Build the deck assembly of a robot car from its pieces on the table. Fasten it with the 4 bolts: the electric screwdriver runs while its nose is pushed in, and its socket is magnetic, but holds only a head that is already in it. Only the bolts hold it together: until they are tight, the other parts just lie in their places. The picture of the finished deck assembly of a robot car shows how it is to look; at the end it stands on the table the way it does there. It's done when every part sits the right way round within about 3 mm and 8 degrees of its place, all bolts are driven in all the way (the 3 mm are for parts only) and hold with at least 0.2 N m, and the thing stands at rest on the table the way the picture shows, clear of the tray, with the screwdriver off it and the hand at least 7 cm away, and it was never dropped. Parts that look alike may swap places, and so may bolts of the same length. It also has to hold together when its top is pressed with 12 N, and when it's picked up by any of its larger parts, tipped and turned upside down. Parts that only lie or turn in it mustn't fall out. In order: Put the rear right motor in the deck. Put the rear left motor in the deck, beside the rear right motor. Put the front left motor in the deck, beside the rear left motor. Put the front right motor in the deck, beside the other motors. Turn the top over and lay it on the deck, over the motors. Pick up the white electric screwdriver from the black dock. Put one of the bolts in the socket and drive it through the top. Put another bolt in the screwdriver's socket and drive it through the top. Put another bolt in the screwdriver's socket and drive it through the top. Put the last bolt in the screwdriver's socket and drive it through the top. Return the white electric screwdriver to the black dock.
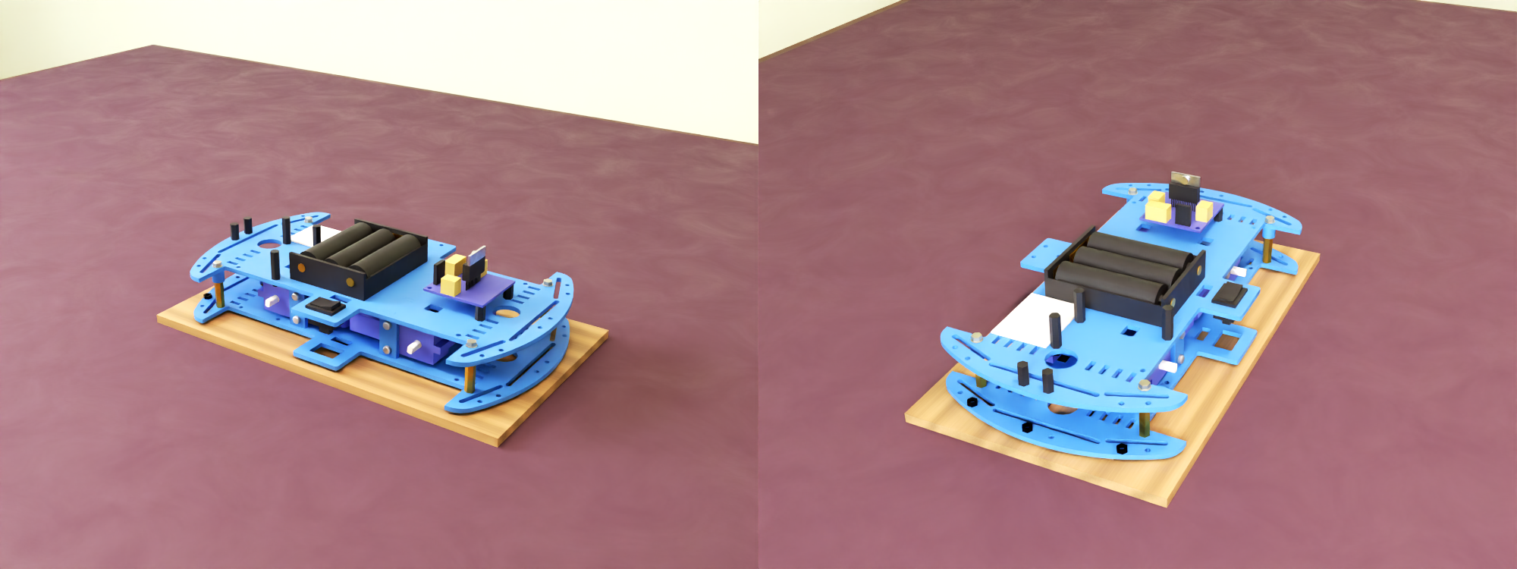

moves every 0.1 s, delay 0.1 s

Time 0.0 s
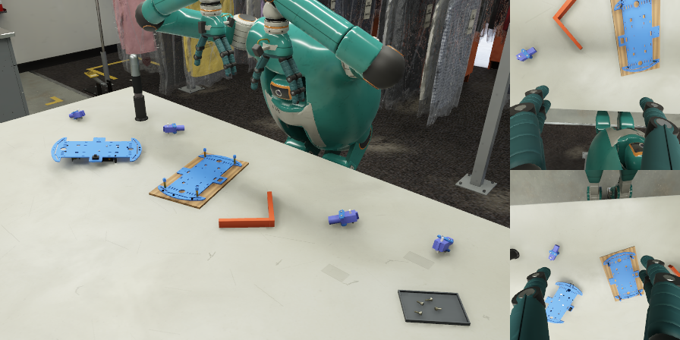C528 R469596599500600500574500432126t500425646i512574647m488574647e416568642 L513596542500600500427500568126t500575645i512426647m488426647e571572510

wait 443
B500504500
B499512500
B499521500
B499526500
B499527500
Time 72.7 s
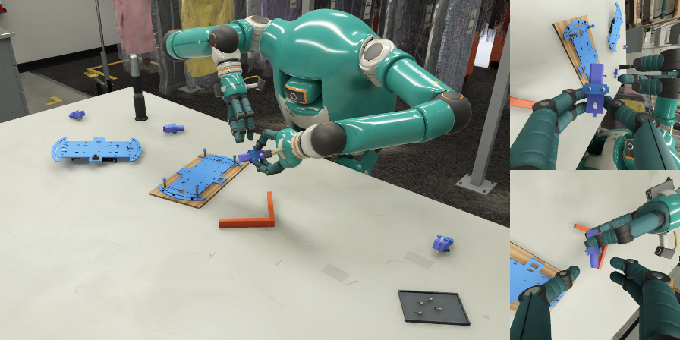C528 R492616517518588457534453418043t500469646i512530646m488530646e443582603 L503628514440548565481413546016t500517645i512484646m488484646e608595501

R504516493499499500500
R504516493
R503514493
R503511494
R502508496
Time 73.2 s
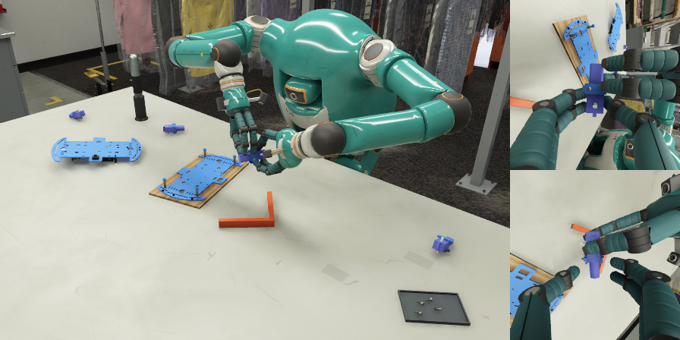C528 R494625513518588456534452419043t500469646i512530646m488530646e445588601 L503628514440548565481413546016t500517645i512484646m488484646e608595501

R501505498t500505500i500495500m500495500
hold
Rt500505500
Rt500505500i500495500m500495500
Rt500505500i500495500m500495500
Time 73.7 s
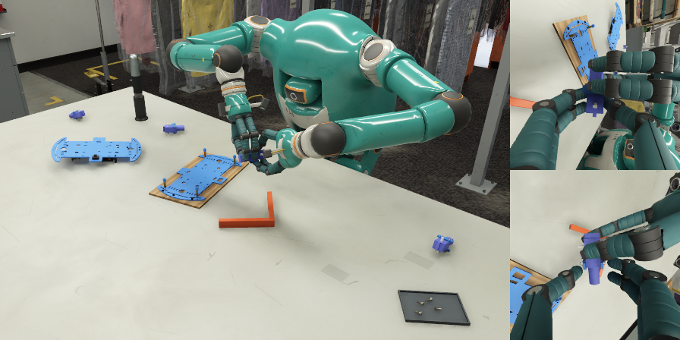C528 R494626512518588456534452419034t500474646i512525646m488525646e445588601 L503628514440548565481413546016t500517645i512484646m488484646e608595501

Rt500505500
Rt500505500i500495500m500495500
Rt500505500i500496500m500496500
Rt500505500i500495500m500495500
Rt500505500i500495500m500495500
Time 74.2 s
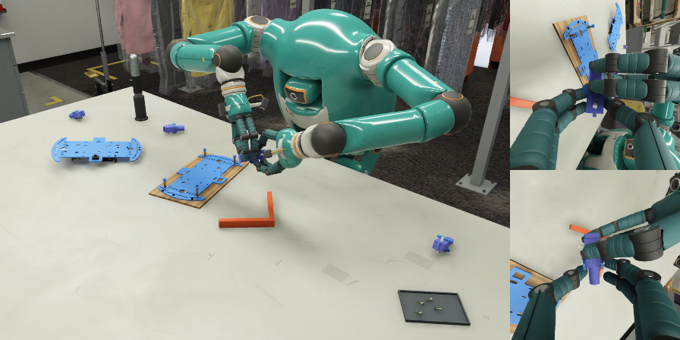C528 R494626512518588456534452419020t500481646i512519646m488519646e445588601 L503628514440548565481413546016t500517645i512484646m488484646e608595501

Rt500503500i500501500m500495500
Rt500500499i500501500m500495500
Rm500495500
Rt500503499i500498499m500499500
Rt500514495i500490497m500493497
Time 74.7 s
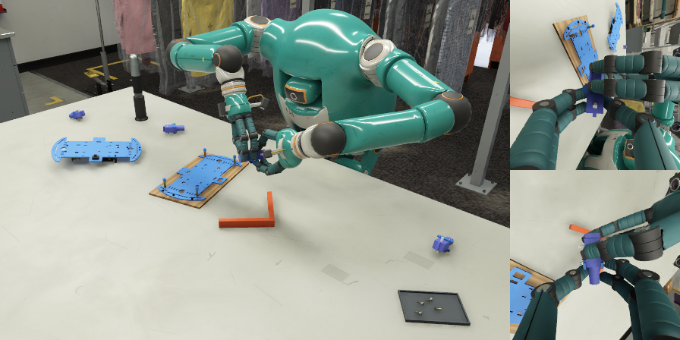C528 R494626512518588456534452419016t500483646i512519647m488513647e445588601 L503628514440548565481413546016t500517645i512484646m488484646e608595501

Rt500524489i500483493m500486493
Rt500528485i500478491m500479490
hold
hold
Rm500480490
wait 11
Rt500526486
hold
hold
hold
hold
hold
hold
hold
hold
hold
hold
Ri500478491m500479490
hold
hold
hold
hold
hold
hold
hold
hold
hold
hold
Li500522490
hold
hold
hold
hold
Rm500479489
hold
hold
hold
hold
hold
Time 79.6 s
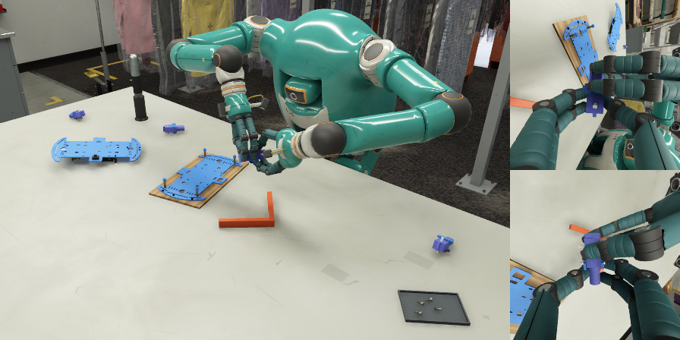C528 R494626512518588456534452419011t500486645i512517646m488512646e445588601 L503628514440548565481413546017t500518645i512483647m488483647e608595501

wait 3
Rt500525487
hold
hold
Lt500480491i500517493m500517493
Lt500493498i500506498m500506498
Lt500501500i500499500m500499500
Lt500502500i500498500m500498500
Lt500503500i500497500m500497500
Lt500504500i500496500m500496500
Ri500478490 Lt500512500i500488500m500488500
Lt500512500i500488500m500488500
hold
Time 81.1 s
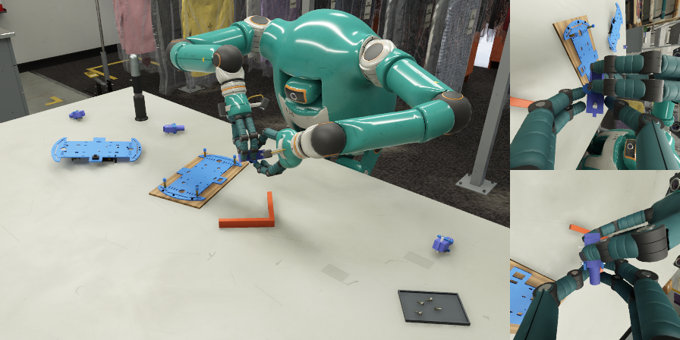C528 R494626512518588456534452419011t500486645i512517646m488512646e445588601 L503628514440548565481413546030t500524645i512477647m488477647e608595501

hold
hold
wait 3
L501500499
L505496494
R499500501 L511492488500499499500
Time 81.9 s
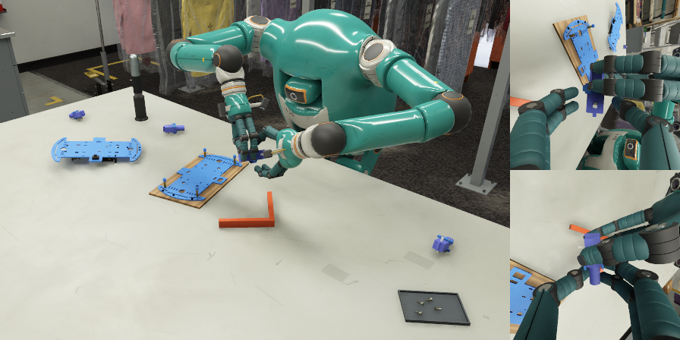C528 R494626512518588456534452419011t500486645i512517646m488512646e445588601 L504628514440548565481413546047t500533645i512468647m488468647e608595501

R496503505502497502500 L519489482502498497500
R492506510505493504500 L524489479504496493500
R488509515507490506500 L528494478506490484500
R487511519508488507500 L531500481509484476500
R487511520508487507500 L532504483511481473500
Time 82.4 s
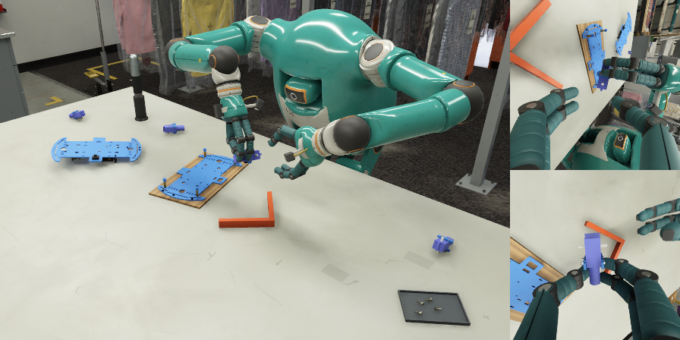C528 R490629517516592464546461421011t500486645i512517646m488512646e444588602 L516623503442553561461416537047t500533645i512468647m488468647e614589503

R486510520508487507500e495495504 L530505484511481474500
R485511520509487506500 L526504486509483477500e509484505
R485511520509487505500 L522503488507485480500
R485510519509487505500 L521502488506484482500
R484513521510487505500 L522506488507483481500
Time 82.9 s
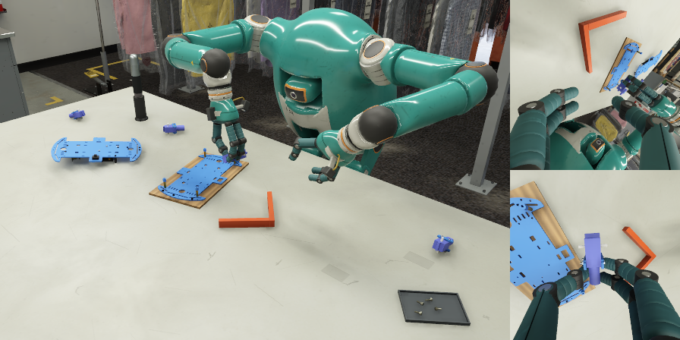C528 R482636530512598485570481432011t500486645i512517646m488512646e441586605 L532626495450568553419441500047t500533645i512468647m488468647e622579507

R485510520509486504500 L524503487507481480500
R485512520509486503500 L525504488507480479500
R486513520510487503500 L523503489505481482500
R487513520509488503500 L521502489504483485500
R489515516507490502500 L523503488505480484500
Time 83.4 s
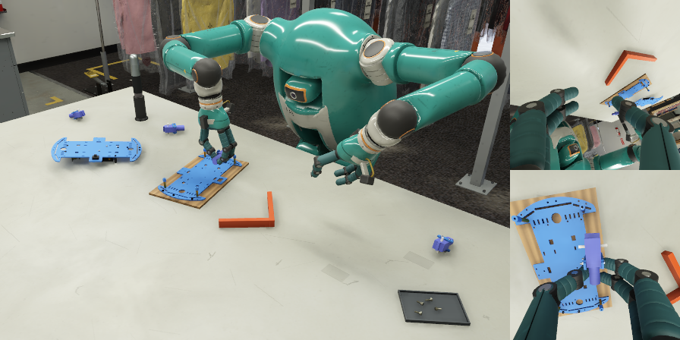C528 R474643541507600504586496450011t500486645i512517646m488512646e439588607 L544628489458578545411472464047t500533645i512468647m488468647e627574510

R492519511505492501500 L526504486505477481500
R496519505503496501500 L525504488504478483500
R499516502 L522503490503480485500
R500509500 L522504490503480486500
L523504488502478485500
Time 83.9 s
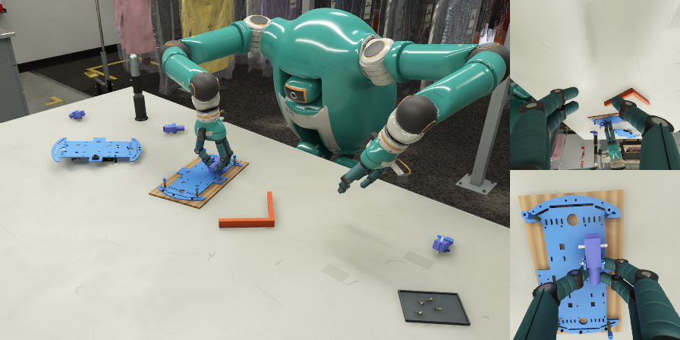C528 R471651544505599509590500456011t500486645i512517646m488512646e439592608 L556630483466586537426499433047t500533645i512468647m488468647e630571512

L525505488502476485500
L526504488502475485500
L523503489501477487500
L521503490500479489500
L523504489500476488500
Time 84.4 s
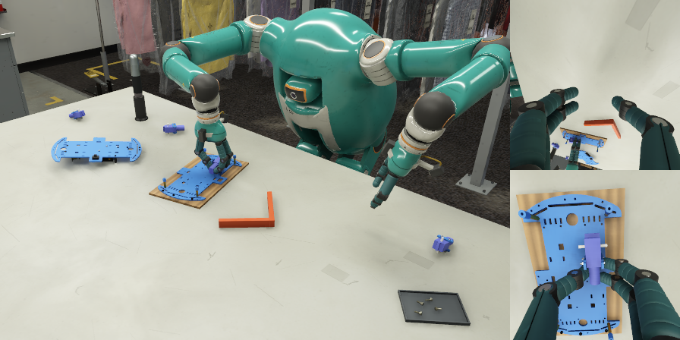C528 R471651544505599509590500456011t500486645i512517646m488512646e439592608 L569632476475593527464517408047t500533645i512468647m488468647e633568515

L526504487500473487500
L525504487499475488500
L522505489498478490500e505500505
Re499499499 L522504488498477491500
L524504487497474491500
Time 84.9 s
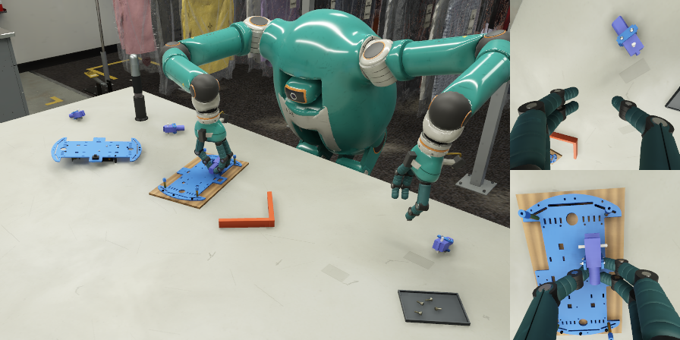C528 R471652544505599509590500455011t500486645i512517646m488512646e439592608 L583635469486598516512518402047t500533645i512468647m488468647e636566518

L528504485496470490500
L530506485495468490500
L529507484495468491500
L525509486495472492500
L515513491497483495500
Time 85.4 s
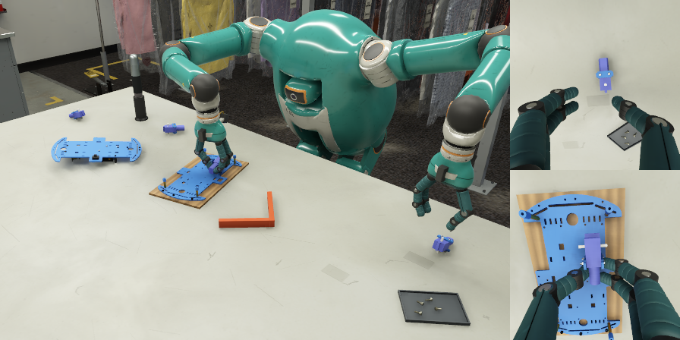C528 R471651544505599509590500455011t500486645i512517646m488512646e439592608 L599639460498600503568503427047t500533645i512468647m488468647e638564521

L505515497498493498500
L500511499
Ri500477489
hold
hold
Rt500525488
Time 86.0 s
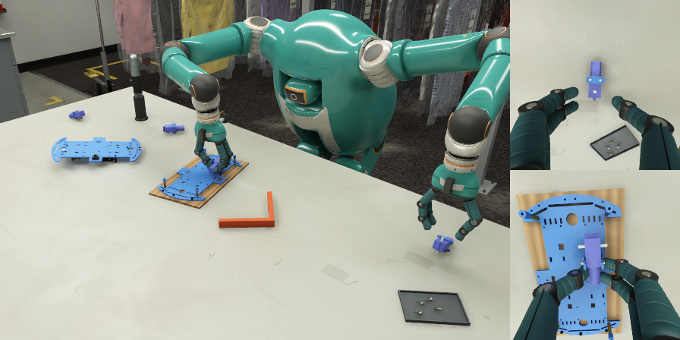C528 R471651544505599509590500456011t500486645i512516646m488512646e439592608 L600643459500600501572500431047t500533645i512468647m488468647e638565520

hold
hold
Rt500525487
Ri500478490
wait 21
R500501500
R501503499501500501500
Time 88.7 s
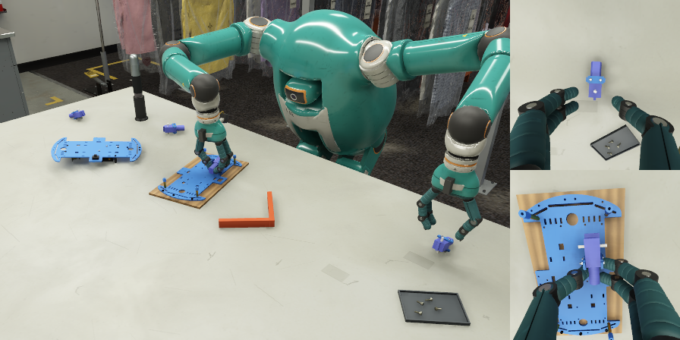C528 R471651544505599509590500456011t500486645i512516646m488511646e439592608 L600643459500600501572501431047t500533645i512468647m488468647e638564521

R501505498502500501500
hold
R500501499
R501501499
R502501499
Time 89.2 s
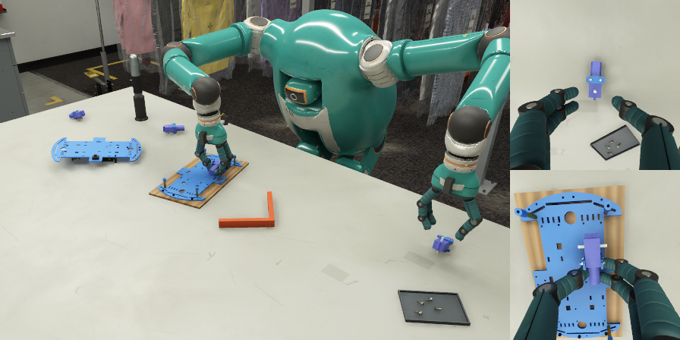C528 R471652543504599511590501455011t500486645i512516646m488511646e440592606 L600643459500600501572501431047t500533645i512468647m488468647e638564521

R502501499
hold
R500500499
R499500499
hold
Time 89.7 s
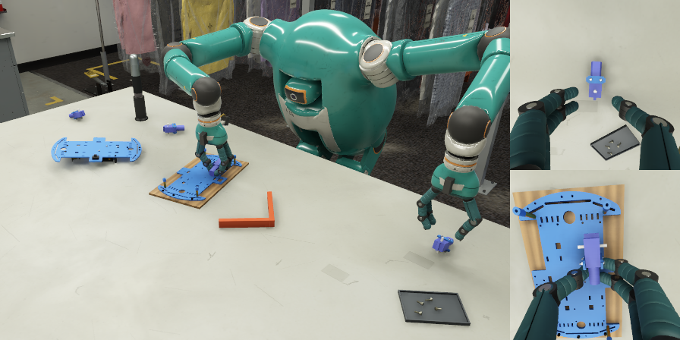C528 R472653543504599511590501456011t500486645i512516646m488511646e441592606 L600643459500600501572501431047t500533645i512468647m488468647e638564521

hold
R500500499499500500500
R500500499497500501500
R501500501495500503500
R501500502494500503500
R500500502494500503500
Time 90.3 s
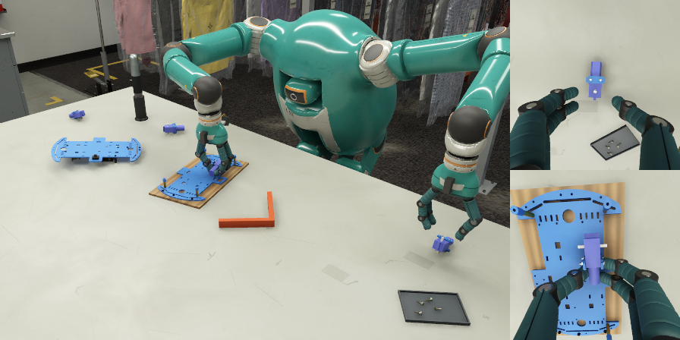C528 R472653543502600507590501456011t500486645i512516646m488511646e439592607 L600643459500600501572501431047t500533645i512468647m488468647e638564521

R500500502495500503500
R501500502497500502500
R501501502
R501502500501500499500
R500502500502500498500
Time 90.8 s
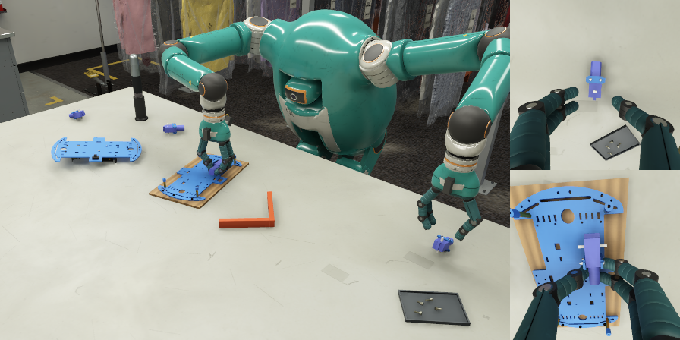C528 R472653544498600500589502455011t500486645i512516646m488511646e437592610 L600643459500600501572501431047t500533645i512468647m488468647e638564521

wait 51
Rm500480490
hold
hold
hold
hold
hold
hold
hold
hold
Rt500520491i500483493m500484493 L500501500
Rt500507498i500494498m500495498 L500508501
Rt500499500i500501500m500501500 L500515501
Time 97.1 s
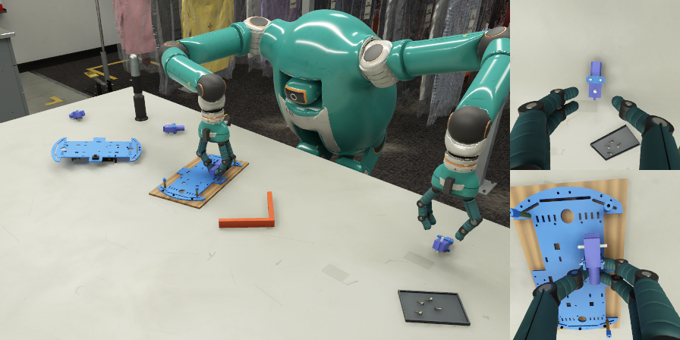C528 R472653544500600501589501455011t500486645i512516646m488512646e438592609 L600643459500600501572500431047t500533645i512468647m488468647e638565520

Rt500498500i500502500m500502500 L500520501
R500501500t500497500i500503500m500503500 L500522500
R500496500t500496500i500504500m500504500 L500518500
R500489500t500491499i500508500m500510500 L500511500
R500482500i500505500 L500505500
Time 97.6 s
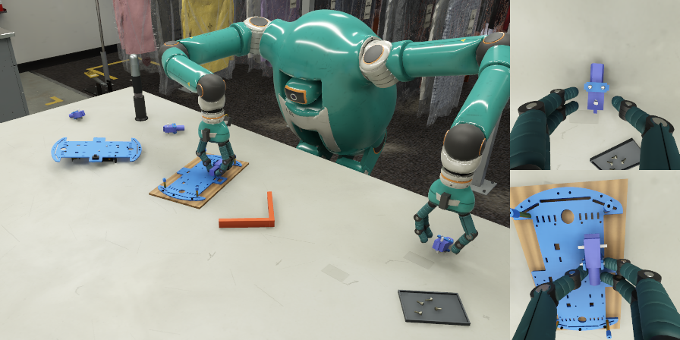C528 R472652544500600501590501455018t500482646i512520646m488515646e438592609 L600653460500600501572501431047t500533645i512468647m488468647e637567519

R500478500t500495500i500502500
R499481500
R499487500 Lt500496500i500504500m500505500
Lt500495500i500505500
R500498500 Lt500495500i500505500m500505500
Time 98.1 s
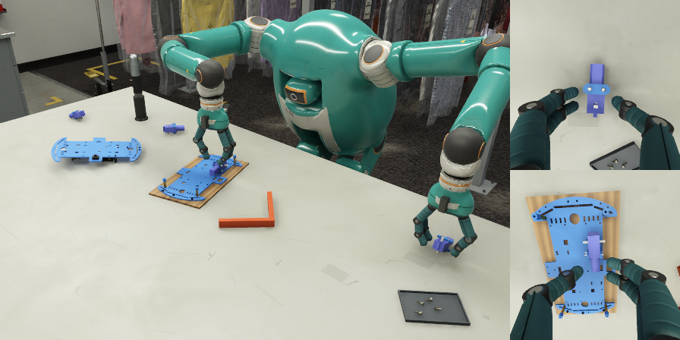C528 R472643544500600501590501455032t500474645i512524646m488524646e437588609 L600654460500600501572501431046t500532645i512469647m488469647e637567518

Lt500495500i500505500m500505500
Lt500495500i500505500m500505500
Lt500495500i500505500m500505500
Lt500495500i500505500m500505500
Lt500495500i500505500m500505500
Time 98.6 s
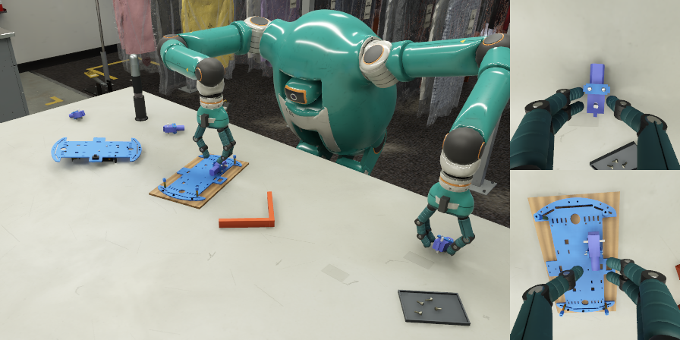C528 R472643544500600501589501455032t500474645i512524646m488524646e437587609 L600654460500600501572501431030t500524645i512477647m488477647e637567518

Lt500495500i500505500m500505500
Lt500495500i500505500m500505500
Lt500495500i500505500m500505500
Lt500499500i500501500m500501500
Lt500489496i500508497m500509497
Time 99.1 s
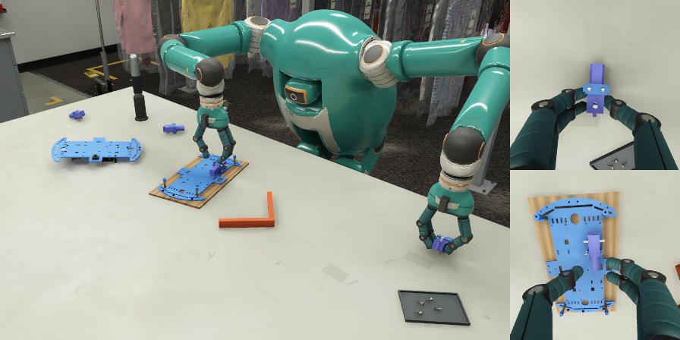C528 R472643544500600501590501455032t500474645i512524646m488524646e437587609 L600654460500600501572501431019t500519646i512483647m488482647e637567518

Lt500478490i500516493m500517493
Lt500471485i500522490m500522490
Lt500473485
Lt500473486i500522491m500523490
Li500522490
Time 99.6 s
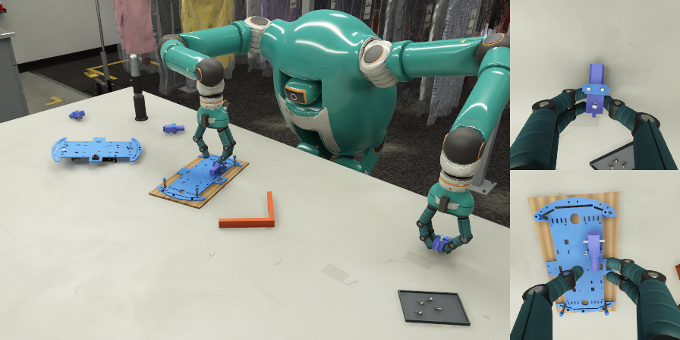C528 R472643544500600501590501455032t500474645i512524646m488524646e437587609 L600654460500600501572501431016t500517645i512484646m488484647e637567518

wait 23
Lm500523489
hold
hold
hold
hold
hold
hold
hold
hold
hold
hold
Li500523490
hold
hold
R502499500499497501500t500495500i500506500m500506500 L500495500
R506498500497492502500 L501487499
R511495501494486503500 L494480504501502500500
R516493502491479505500t500498500e497492504 L481478512502506501500
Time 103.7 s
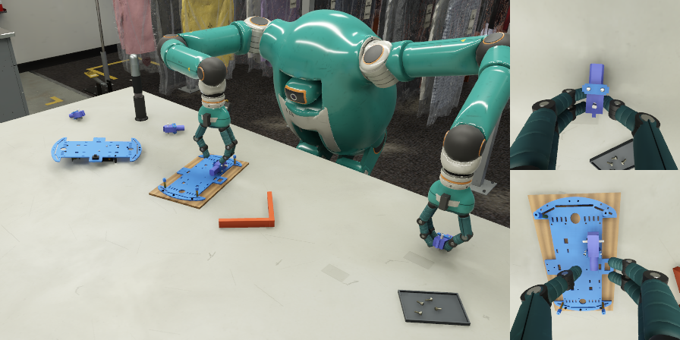C528 R473642544498600499592501460040t500471646i512528646m488528646e437587609 L600652459500600501572501431016t500517645i512484646m488484647e637567519

R519492502489475506500 L469481521504510501500
R519492502489475507500 L463486526506512502500
R517493501491477508500 L463491526506512502500
R515494501492479508500 L467494524505511502500
R516495501492480508500 L470494523505510502500
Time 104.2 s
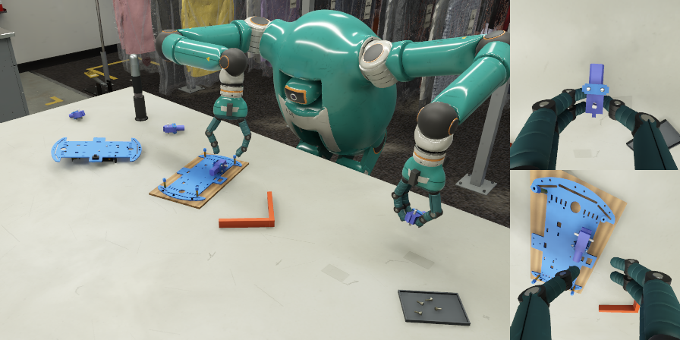C528 R482638544491597479600509501043t500469646i512530646m488530646e436584611 L585643470498600508559508420016t500517645i512484646m488484647e636566518

R517495501492479509500 L469493524506510503500
R517494501492479510500 L469493523505510503500
R515493501493481511500 L472494521504509503500
R515493501493481512500 L472494520505509503500
R516493500493480513500 L468493522505510503500e486507489
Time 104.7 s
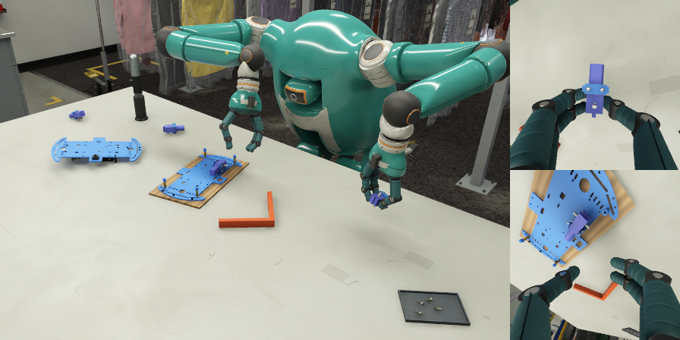C528 R490635544486591460589529535044t500469646i512530646m488530646e437581610 L568639483496598517543517411016t500517645i512484646m488484647e632570514

R516494499493481513500 L466493523505510504500
R515495500494483513500 L469493521505509504500
R516495501494483514500 L471494521505509504500
R516494501494482516500 L469493523504510504500t500474487
R516494501494483517500 L469493524504510504500
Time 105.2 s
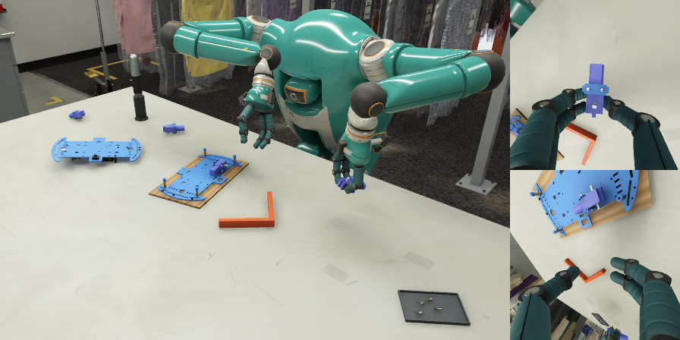C528 R499631544481580444562555557044t500469646i512530646m488530646e441576605 L552635495494596527525527407016t500517645i512484646m488484647e624575508

R515494501495485516500 L471494521504509504500
R515494501495485517500 L472494520504509504500e480505492
R516494500494484519500e520484486 L470492523504510505500
R516494501494485519500 L469491524505510506500
R515494501495487518500 L472492521504509505500
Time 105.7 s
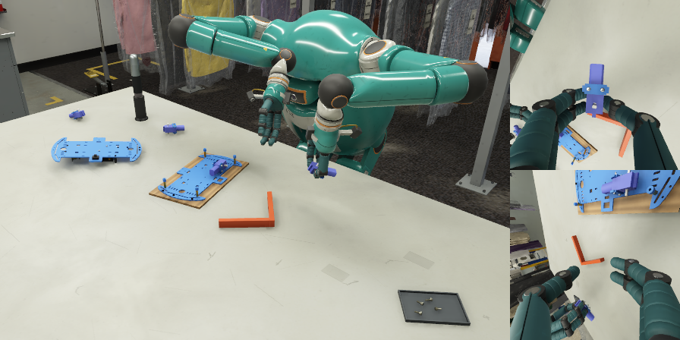C528 R507628544476566429521575563044t500469646i512530646m488530646e450570598 L535632507492593535505535407016t500517645i512484646m488484647e613579503

R516495501496488520500 L472493521504508505500
R519494501495486524500 L469494523504509506500
R519494499494486525500 L466493525504510507500
R516496495495488523500 L465492527505511507500
R509500491497492517500 L469493523504509506500
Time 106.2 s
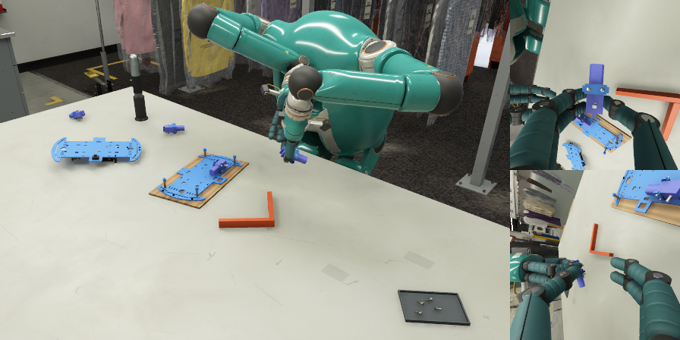C528 R517624544473547416474580554044t500469646i512530646m488530646e466562590 L518628520489589543485542410016t500517645i512484646m488484646e599584499

R501503488 L477495516503506504500
R497504489 L486498509502504503500
R498503494500500500500 L494499504
hold
hold
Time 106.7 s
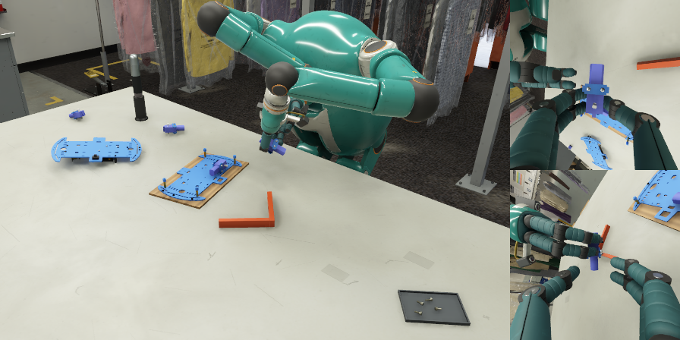C528 R518625539472541413458576549044t500469646i512530646m488530646e472560588 L507625527488586549472545415016t500517645i512484646m488484646e588587498

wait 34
Lm500524489
hold
hold
hold
hold
hold
hold
hold
hold
hold
hold
hold
hold
hold
Li500523489
hold
hold
hold
hold
hold
hold
hold
hold
hold
hold
hold
hold
hold
hold
hold
hold
hold
hold
R499500499
R499503495
R498505490
